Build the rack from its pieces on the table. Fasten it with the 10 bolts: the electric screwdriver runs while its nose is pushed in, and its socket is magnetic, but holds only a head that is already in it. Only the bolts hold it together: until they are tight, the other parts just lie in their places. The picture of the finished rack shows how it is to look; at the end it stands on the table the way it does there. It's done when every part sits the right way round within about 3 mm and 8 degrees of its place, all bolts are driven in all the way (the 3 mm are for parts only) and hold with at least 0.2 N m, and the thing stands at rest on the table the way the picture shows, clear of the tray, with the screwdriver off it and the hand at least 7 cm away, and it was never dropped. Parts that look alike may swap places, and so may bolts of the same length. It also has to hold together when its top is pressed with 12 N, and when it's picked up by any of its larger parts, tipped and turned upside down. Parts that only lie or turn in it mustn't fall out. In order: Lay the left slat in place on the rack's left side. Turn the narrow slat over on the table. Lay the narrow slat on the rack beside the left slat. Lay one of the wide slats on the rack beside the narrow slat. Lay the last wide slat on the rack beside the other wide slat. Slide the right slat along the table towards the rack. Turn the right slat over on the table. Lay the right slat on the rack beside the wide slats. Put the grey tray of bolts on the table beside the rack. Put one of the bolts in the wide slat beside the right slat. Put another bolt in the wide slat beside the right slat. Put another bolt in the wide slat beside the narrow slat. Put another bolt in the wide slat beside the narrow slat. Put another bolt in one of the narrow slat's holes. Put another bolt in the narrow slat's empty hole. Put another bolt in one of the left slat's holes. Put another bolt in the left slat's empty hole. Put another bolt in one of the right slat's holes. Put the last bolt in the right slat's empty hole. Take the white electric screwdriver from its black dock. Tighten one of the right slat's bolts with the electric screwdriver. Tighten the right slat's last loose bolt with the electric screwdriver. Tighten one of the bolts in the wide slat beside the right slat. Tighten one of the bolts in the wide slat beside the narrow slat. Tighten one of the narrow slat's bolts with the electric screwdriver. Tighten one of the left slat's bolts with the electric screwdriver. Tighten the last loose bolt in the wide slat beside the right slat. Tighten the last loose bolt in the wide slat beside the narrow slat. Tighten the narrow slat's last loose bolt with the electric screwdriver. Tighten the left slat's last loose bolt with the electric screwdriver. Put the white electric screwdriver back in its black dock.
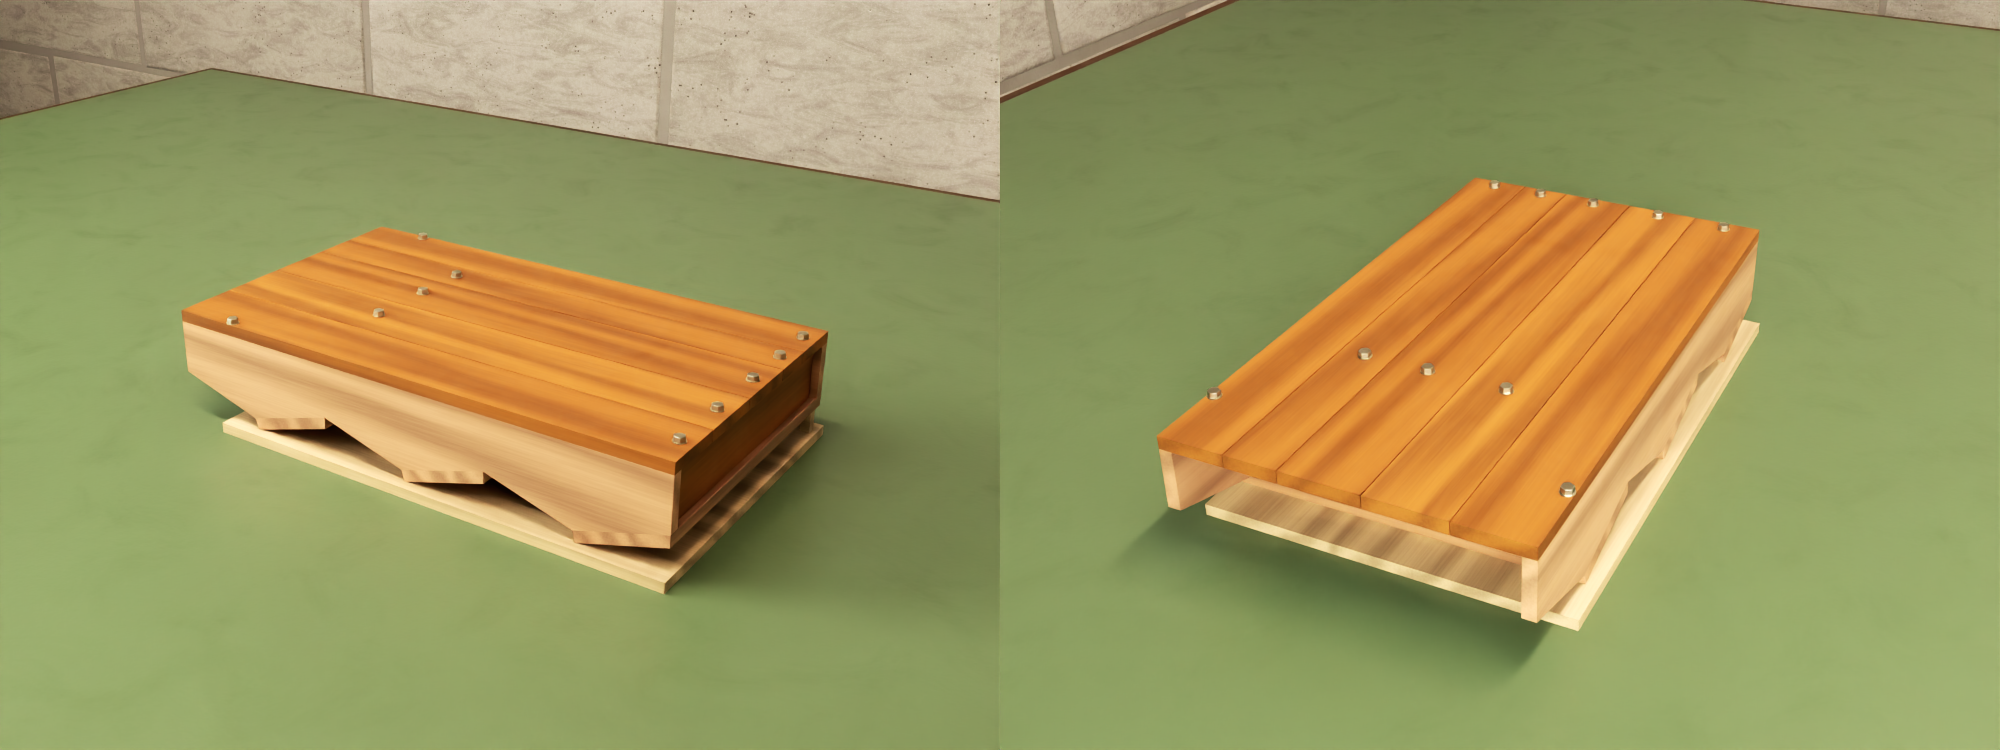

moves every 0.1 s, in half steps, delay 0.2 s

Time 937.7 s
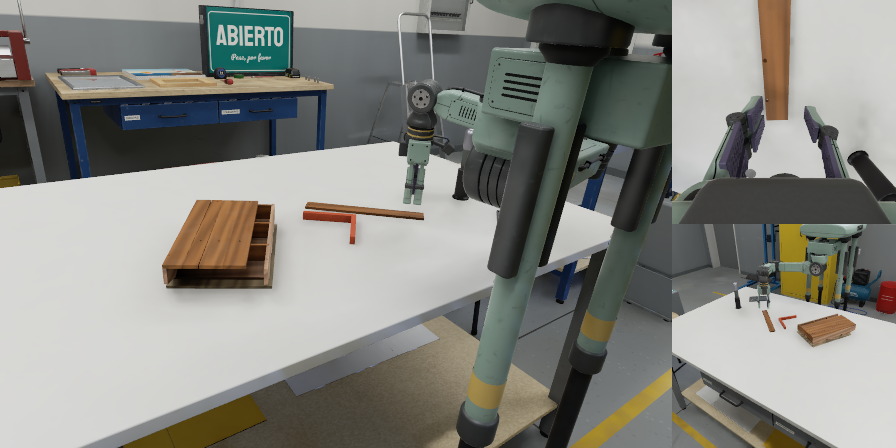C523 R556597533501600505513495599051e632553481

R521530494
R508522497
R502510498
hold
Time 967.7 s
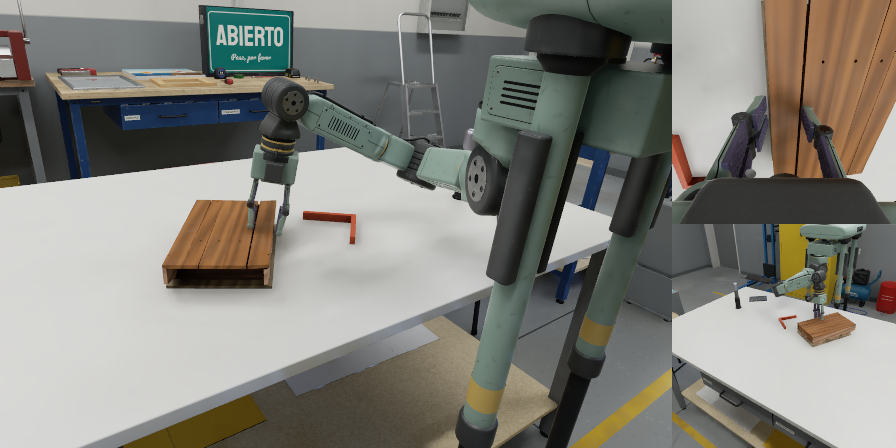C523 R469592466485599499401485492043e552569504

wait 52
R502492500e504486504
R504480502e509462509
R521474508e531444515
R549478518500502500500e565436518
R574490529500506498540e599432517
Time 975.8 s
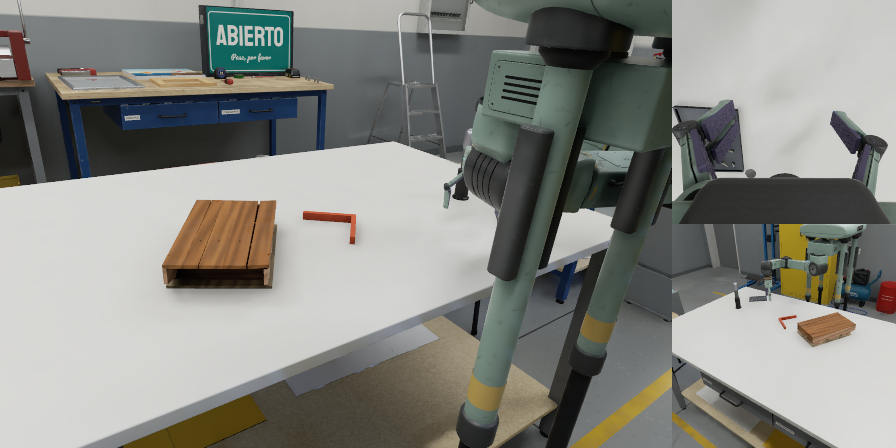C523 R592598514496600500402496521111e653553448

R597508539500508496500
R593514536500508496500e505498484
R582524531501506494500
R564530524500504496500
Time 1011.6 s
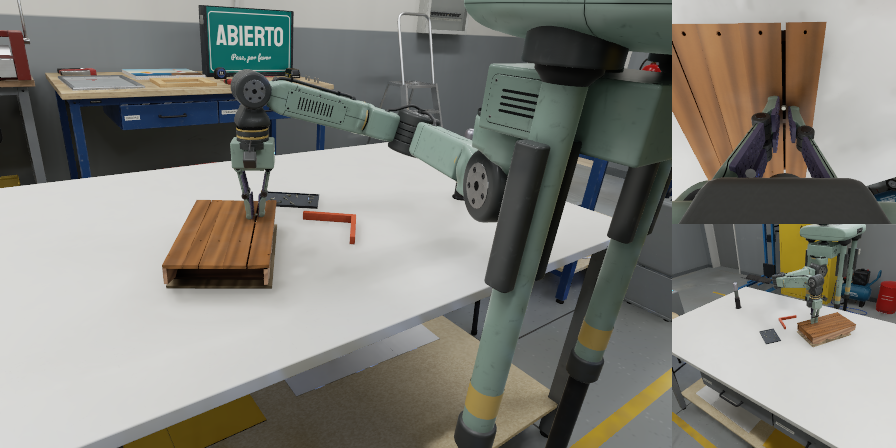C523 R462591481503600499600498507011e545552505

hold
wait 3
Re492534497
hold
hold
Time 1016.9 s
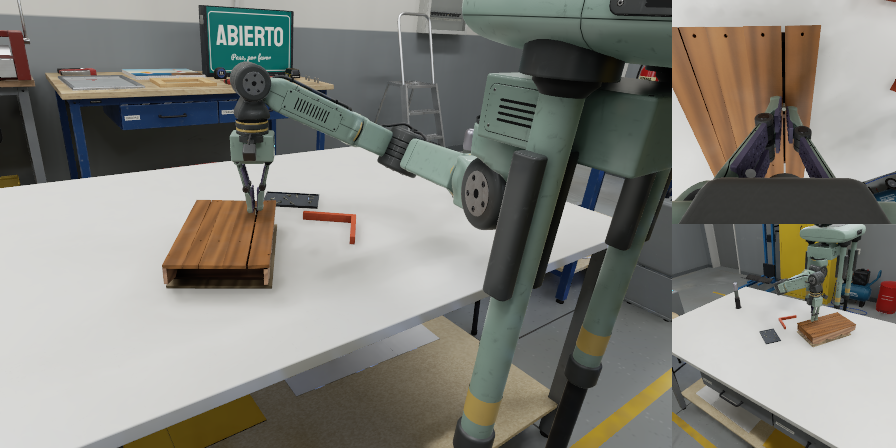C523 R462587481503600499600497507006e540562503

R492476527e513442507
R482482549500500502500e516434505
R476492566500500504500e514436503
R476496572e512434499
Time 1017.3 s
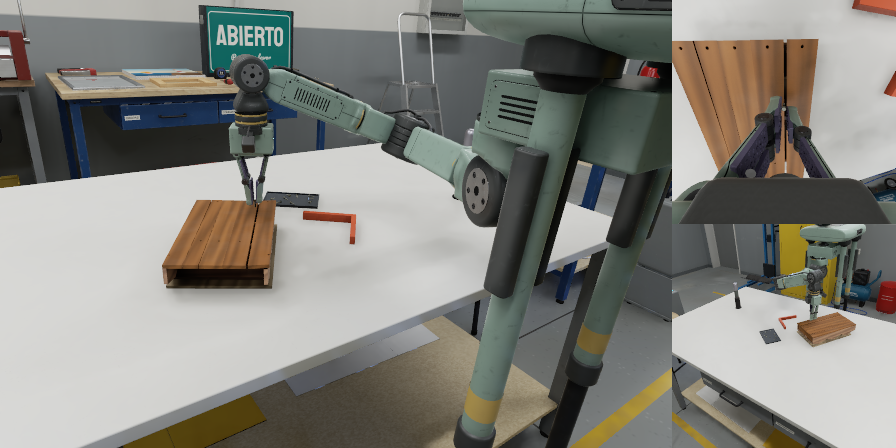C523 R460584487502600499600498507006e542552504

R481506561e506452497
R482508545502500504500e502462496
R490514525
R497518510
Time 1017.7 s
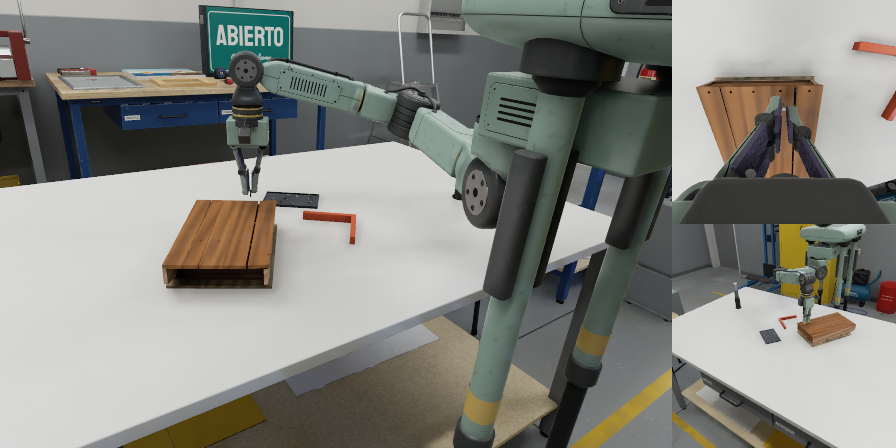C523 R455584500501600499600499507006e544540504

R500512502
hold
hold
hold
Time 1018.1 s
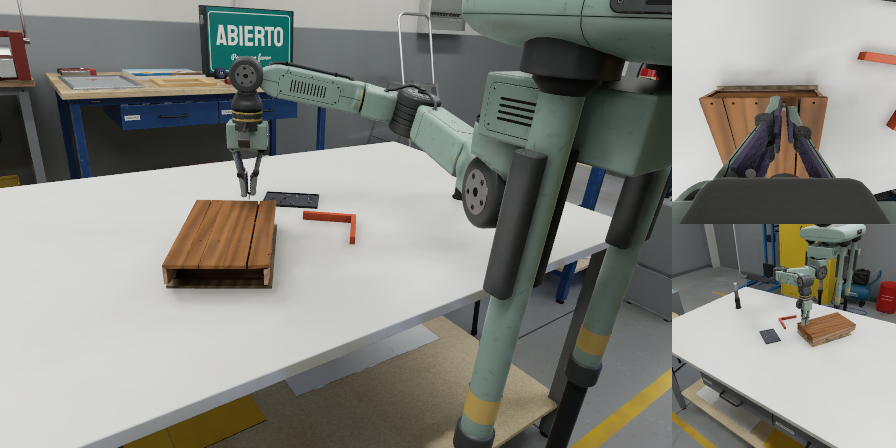C523 R455586501500600500600500507006e544541504

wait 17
R500502498
R500502498502500500500
R500504500
R500506500
R500506500
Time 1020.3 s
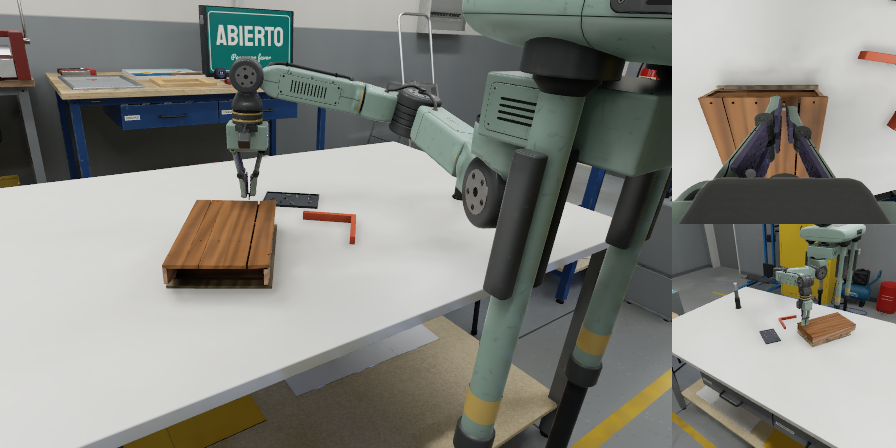C523 R455587501500600501600500507006e544541504

R500504500
R500504500
hold
R500504500
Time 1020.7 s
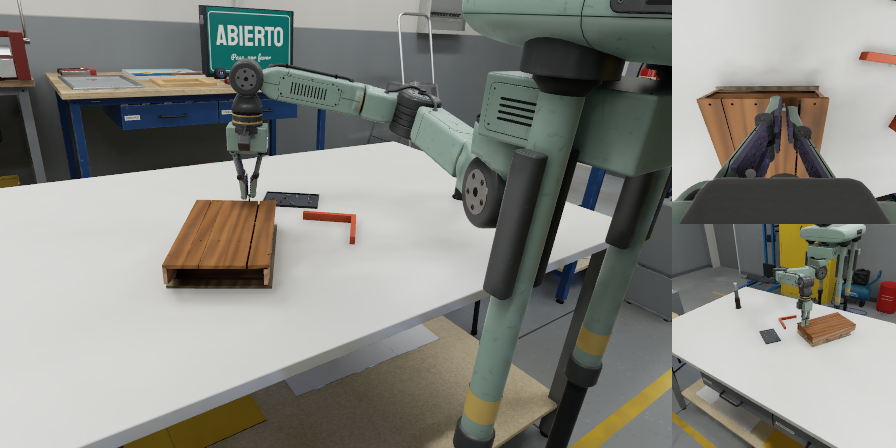C523 R455588501500600501600500507006e544542504

hold
R500504500
hold
R500504500
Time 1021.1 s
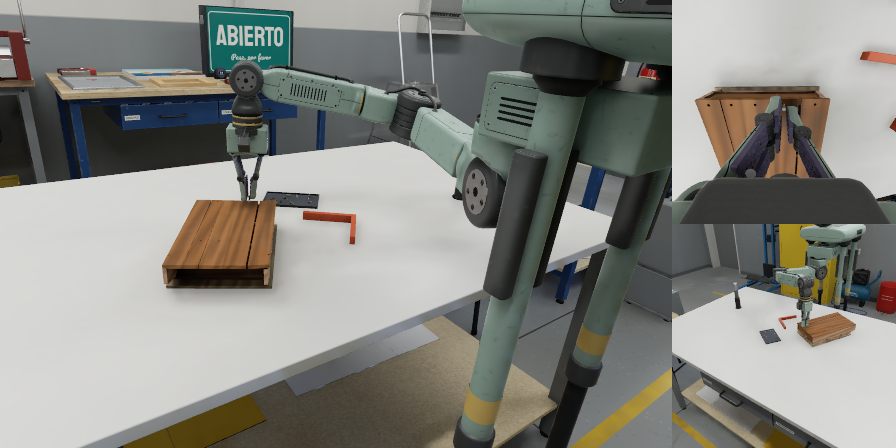C523 R455588501500600501600500507006e544542504

R500504500
R500504500
R500504500
hold
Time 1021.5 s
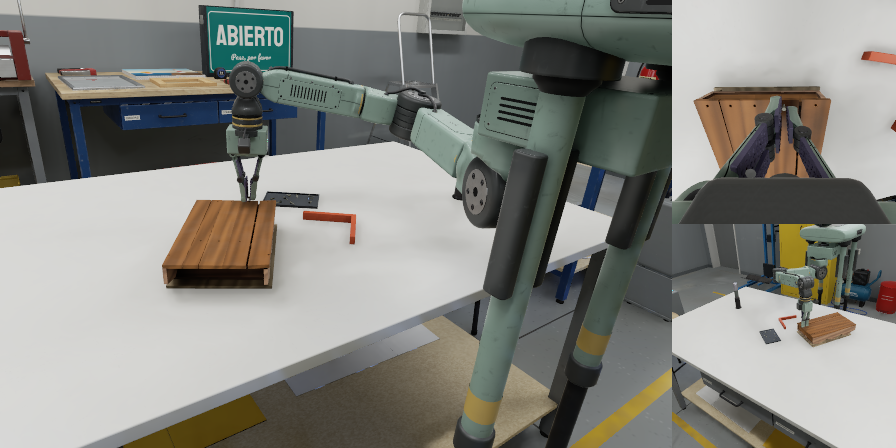C523 R455589501500600501600500507006e544542504

hold
hold
hold
Re466628493
hold
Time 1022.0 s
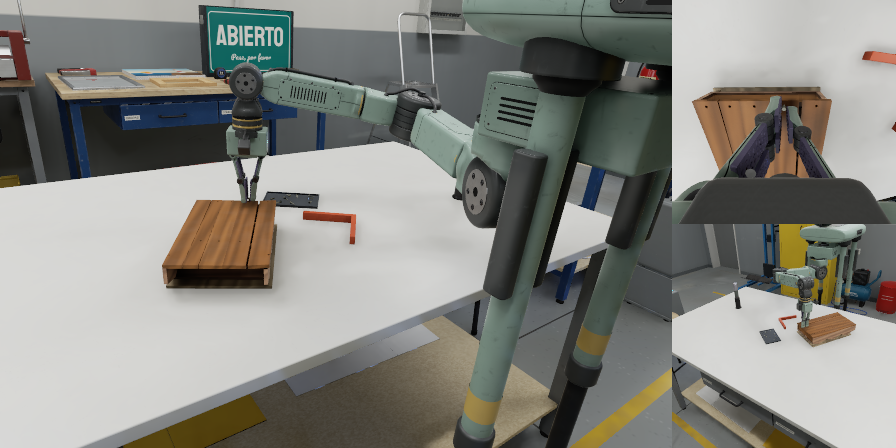C523 R455590501500600501600500507006e544543504

hold
R502498502
hold
hold
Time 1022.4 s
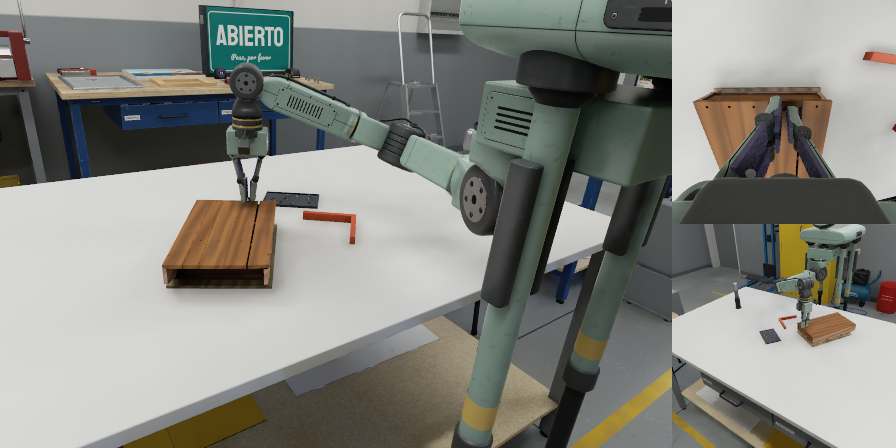C523 R455589501499600501600501507006e540559503

hold
hold
hold
hold
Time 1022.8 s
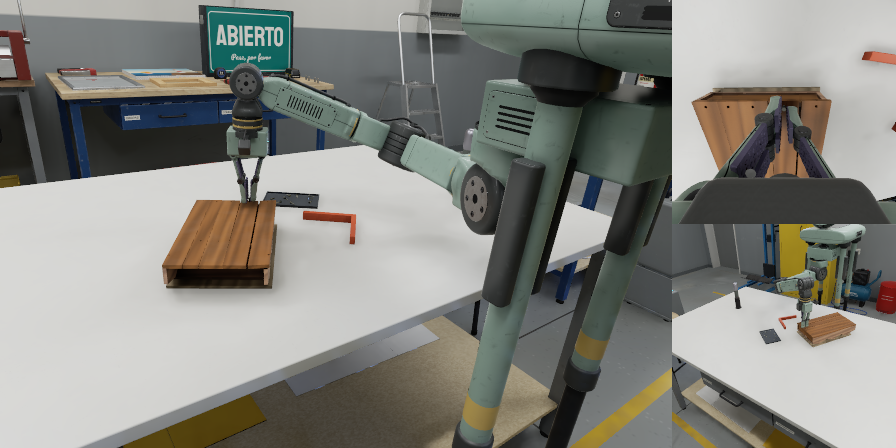C523 R455590501500600501600500507006e540559503

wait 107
R500500500500500500505
hold
Re504488502
hold
hold
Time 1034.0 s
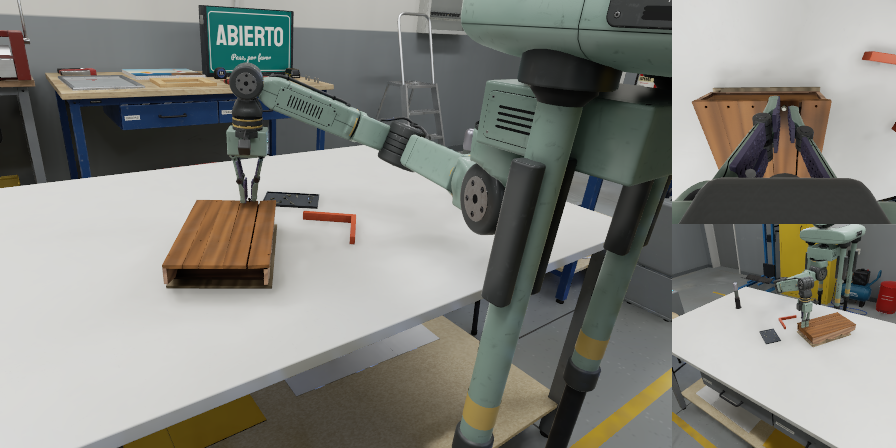C523 R455590501500600501600500507011e541558504

R500488500e502478500
R502480502e508460503
R515478517500508500500e524448506
R531490537500516500500e541448508
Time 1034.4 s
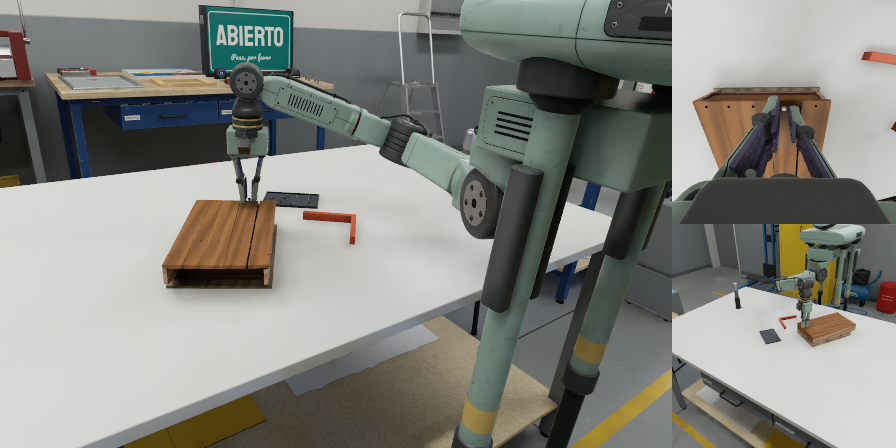C523 R455588501500600501600500507011e542553504

R545502558500524500500e559444509
R554514569498526500500e562466507
R556514573498528500500
R558520575500528500500
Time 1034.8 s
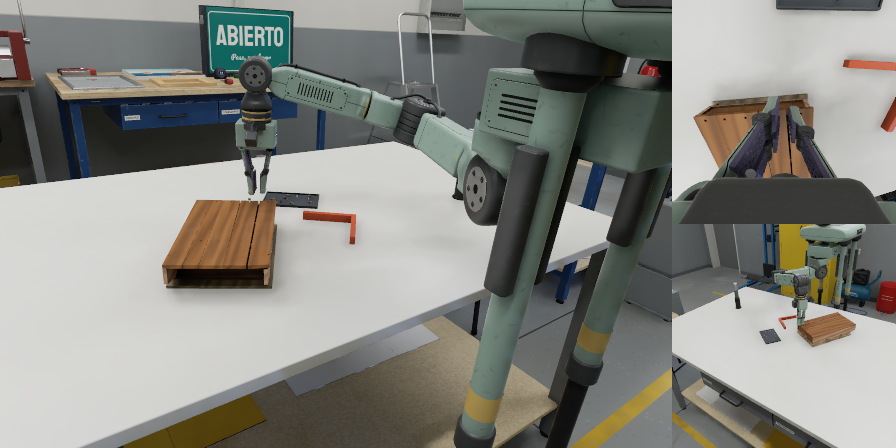C523 R462587510500600501600500494011e552543506

R557524577500528500500e550510506
R556522577500528500500
R556524575500528500500
R554528569500526500500
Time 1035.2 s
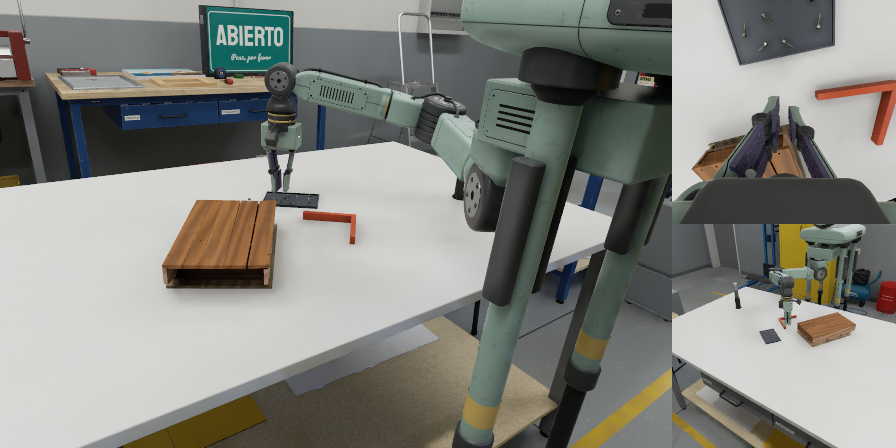C523 R474591526500600500597500474011e562545507

R547536558500524500500e530516503
R536540547500522500500
R523540532500514498500
R513536515
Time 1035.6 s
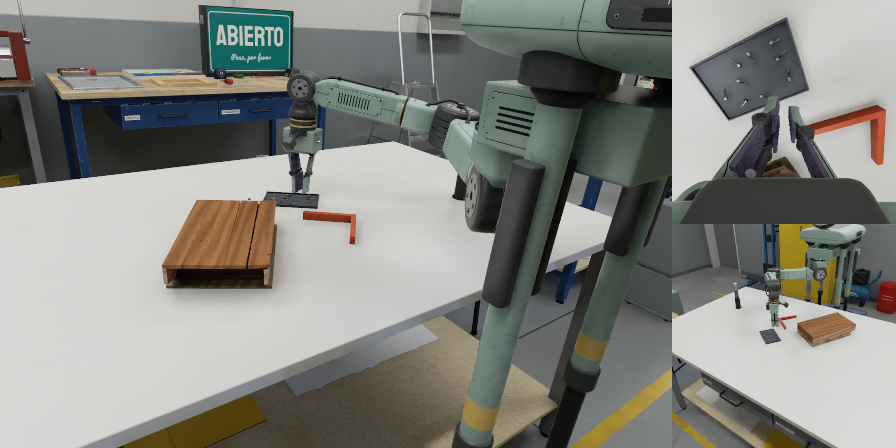C523 R485598539500600500590500457011e569549508

R504522504502500500500
hold
R500502500
hold
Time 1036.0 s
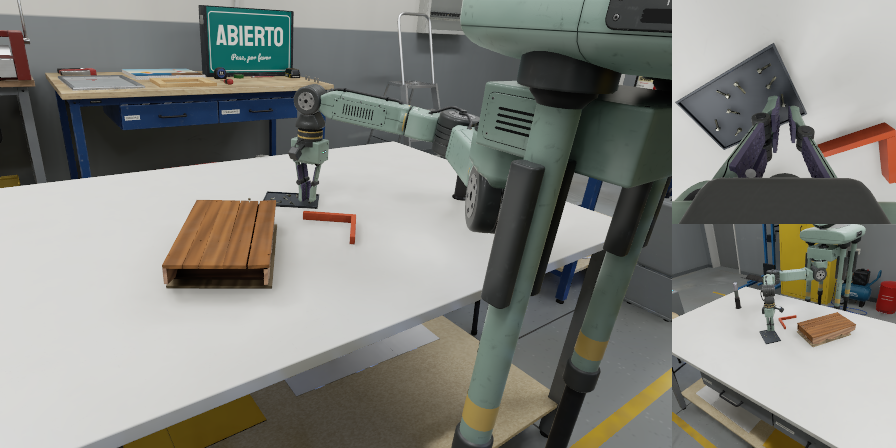C523 R487604542500600500588500453011e570552508

R500500500
hold
hold
hold
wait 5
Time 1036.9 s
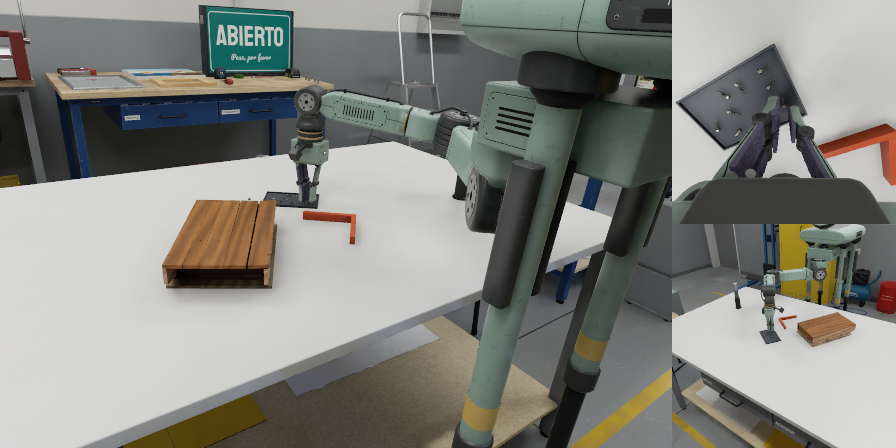C523 R487604542500600500588500453011e570552508

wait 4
R500502500
R500508500500498500500
R500512500500496500500
R500514500500496500500
R500512500
R500508500
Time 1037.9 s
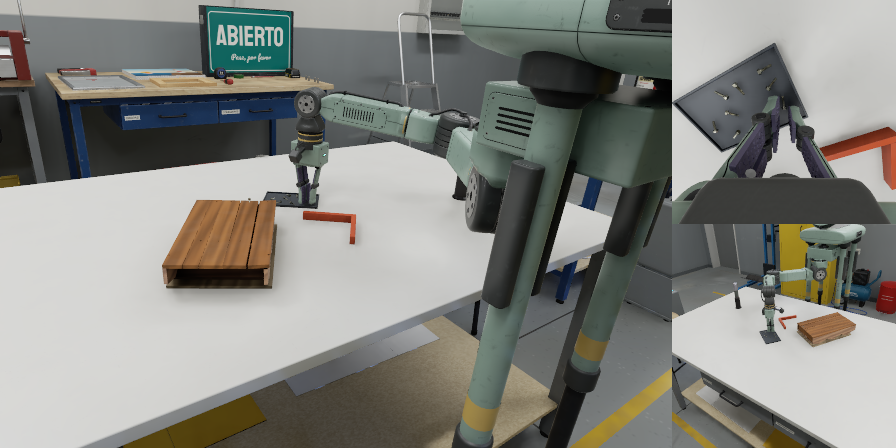C523 R487606542500600500589500455011e570553508

R500502500500500500489
hold
hold
hold
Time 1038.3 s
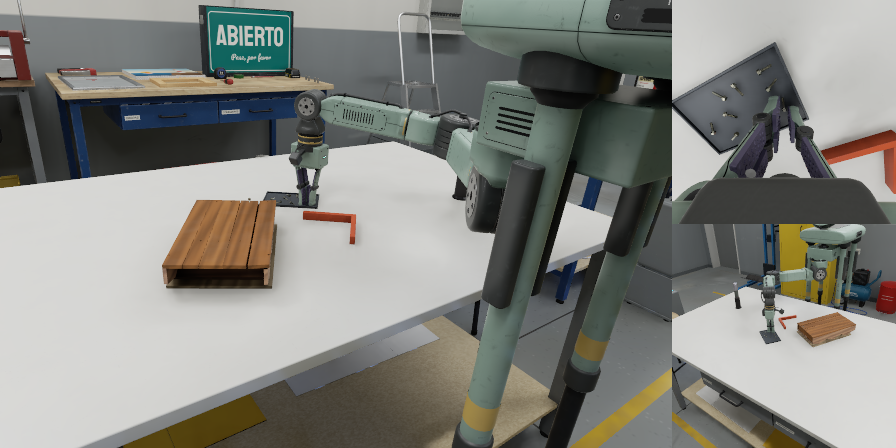C523 R487607542500600500589500455007e570554508

hold
hold
hold
hold
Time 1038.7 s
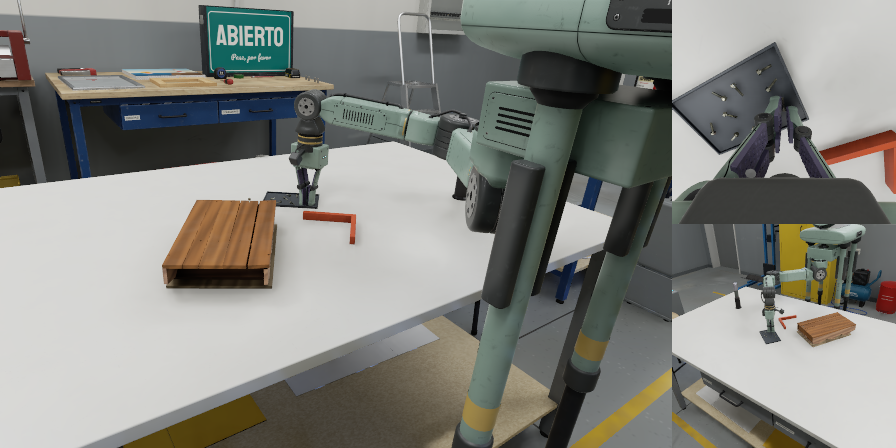C523 R487607542500600500589500455006e570554508

hold
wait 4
Re475618492
hold
hold
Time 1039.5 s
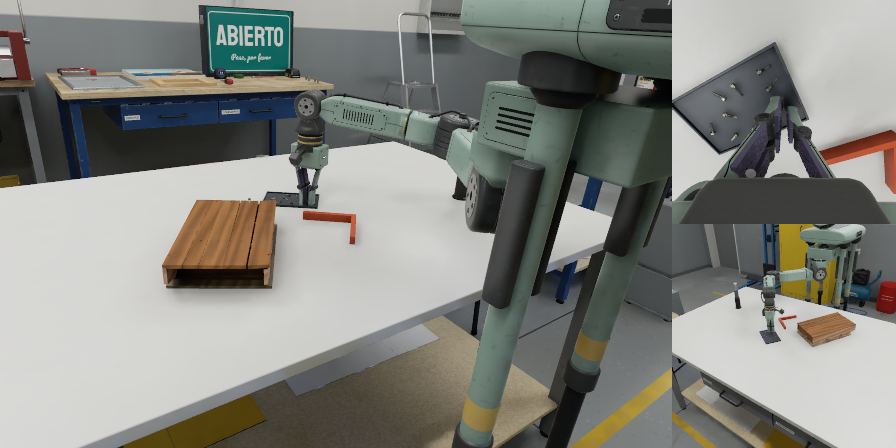C523 R486606542499600501590501456006e568562508

R502502500
hold
hold
hold
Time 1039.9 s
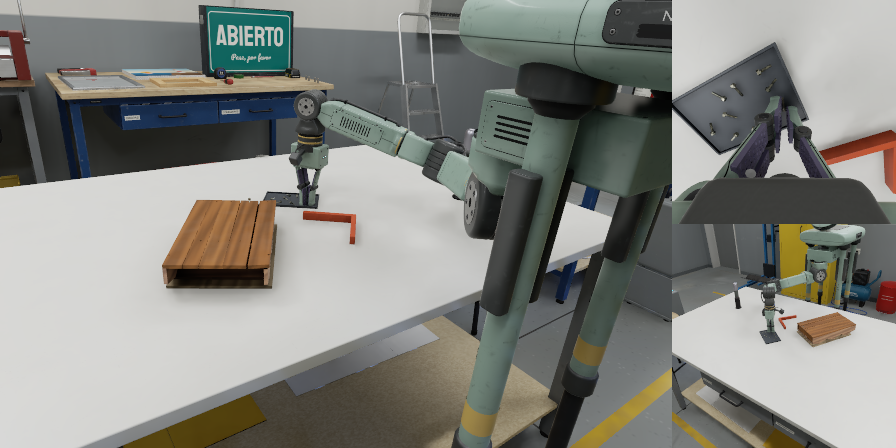C523 R487607542500600500589500455006e567569507

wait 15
R498494500
R496480500e502470502
R491466485500496500500e504446504
R483462464500492500500e504436502
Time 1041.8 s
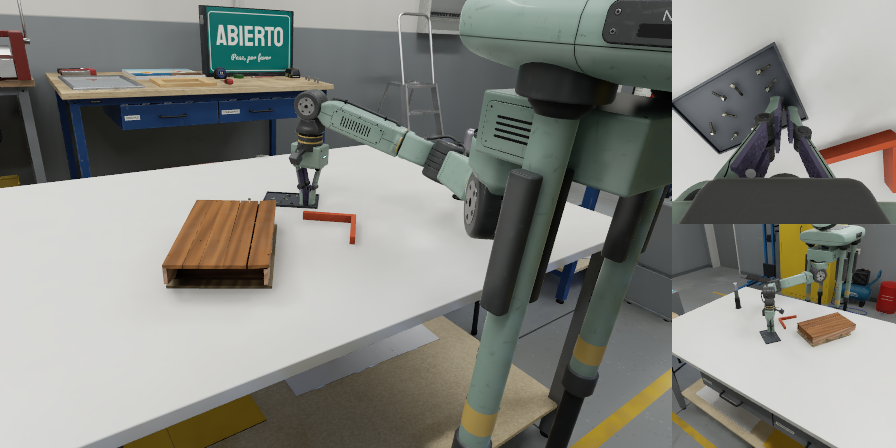C523 R487605542500600500589500455006e567566507

R473464441500486500500e498438500
R465462423498482500500e490444499
R459464414498482500500e482446496
R455464412498480498500e472452494
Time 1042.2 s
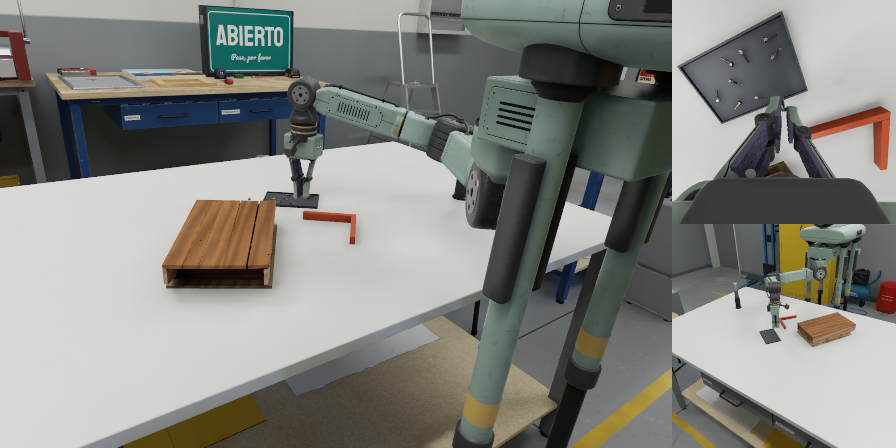C523 R482597531501600501593500463006e567553508

R455462412498480498500
R457464412498480500500e463462487
R457466414498480500500e463450483
R457462412498482500500e458454478
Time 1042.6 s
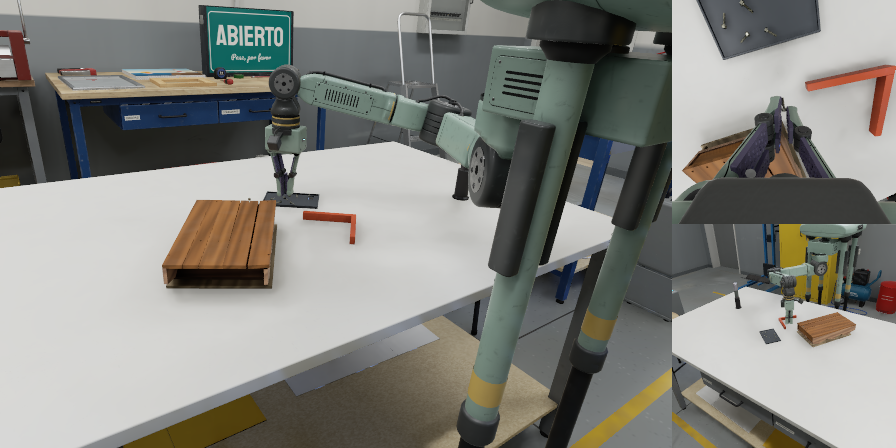C523 R472590513502600500597498477006e560545507

R460474410498482498500e452480476
R459486416498478498500e452492476
R468506435498482500500
R479524460
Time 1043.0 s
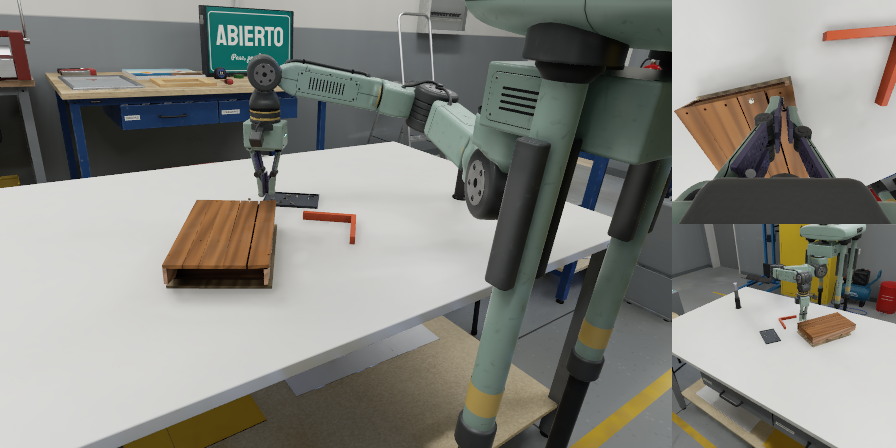C523 R464584495503600500600497491006e551538505

R491530485
R498528496
R500518500
hold
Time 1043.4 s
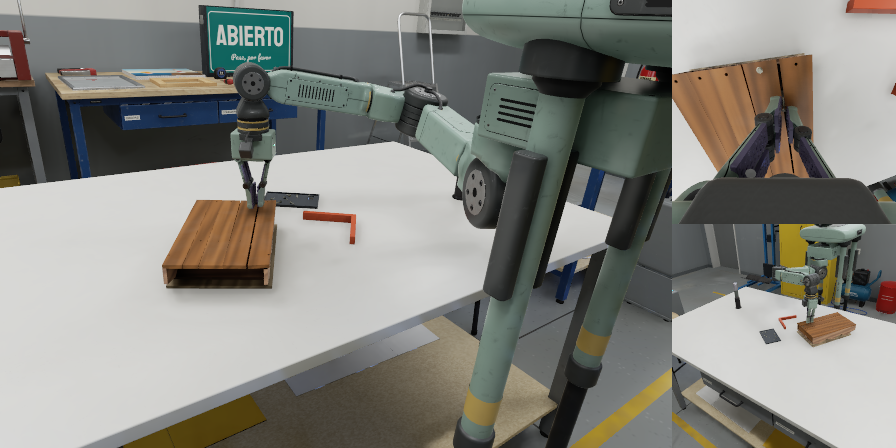C523 R461589489503600499600497495006e548541505

hold
hold
hold
hold
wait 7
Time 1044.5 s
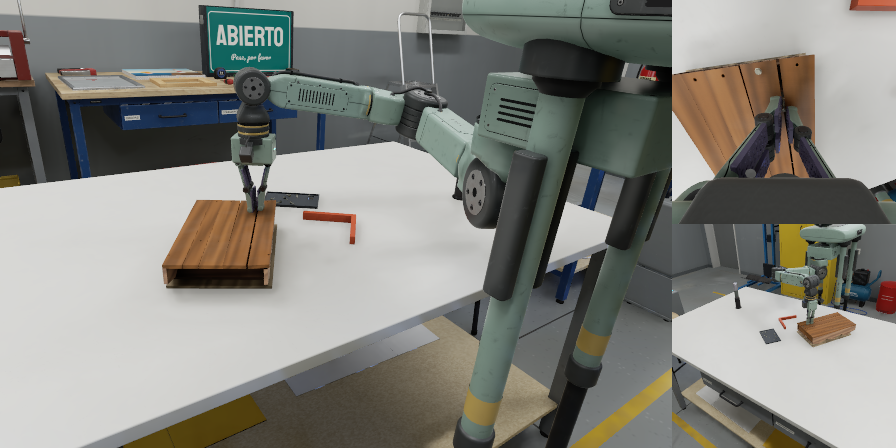C523 R461591489502600499600497495006e548542505

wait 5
R500500500500500500514
R500500500500500500505
hold
hold
hold
R500500504
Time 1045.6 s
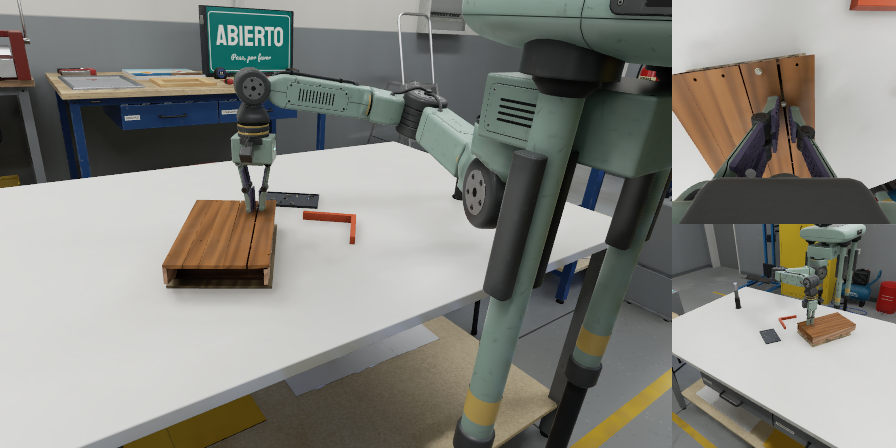C523 R461591489502600499600497495011e548542505

R499500508
hold
hold
hold
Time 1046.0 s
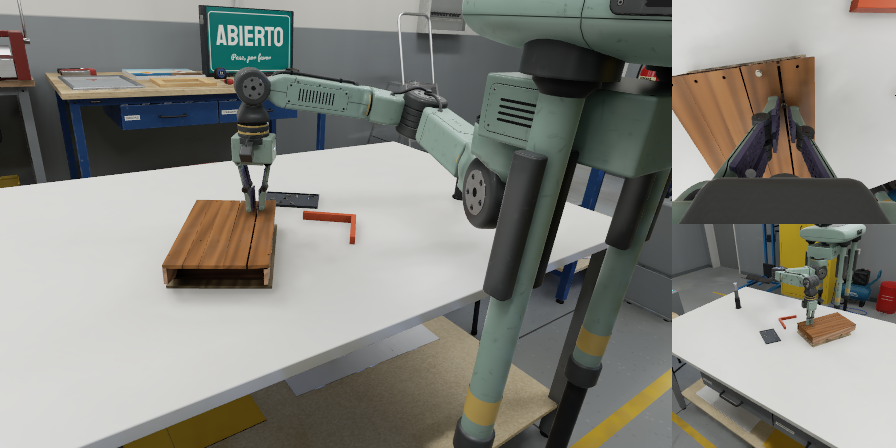C523 R461591490502600499600497495011e548542505

hold
Re488552501
hold
hold
hold
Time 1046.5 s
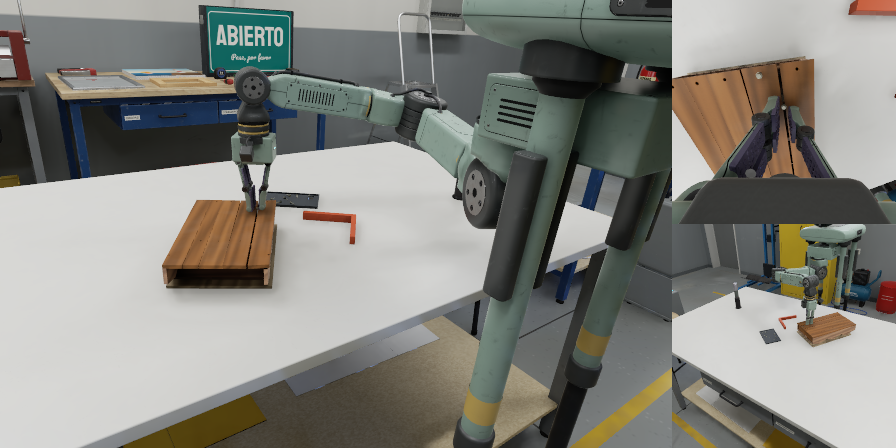C523 R461591490502600499600498495011e547549505

hold
hold
hold
hold
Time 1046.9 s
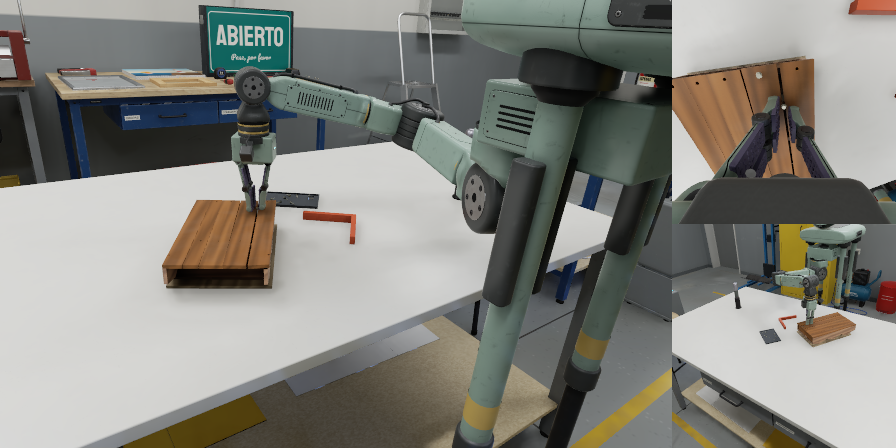C523 R461590490503600499600497495011e547548505

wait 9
R500504500
R500506500
R500506500
R500504500
